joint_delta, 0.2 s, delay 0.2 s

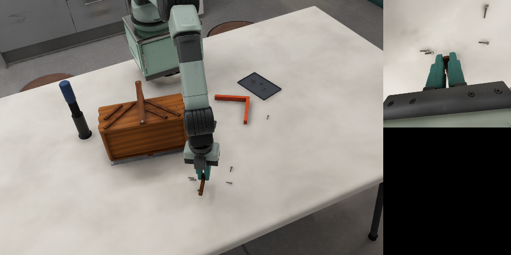R joints 1 70 -11 67 15 45 17, 602 -103 45, 0 0 -100, 54 84 0, 11. Camera 1240 -337 920, -67 22 -70, 39 92 -8

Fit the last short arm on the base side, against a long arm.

R452360433687573478713489
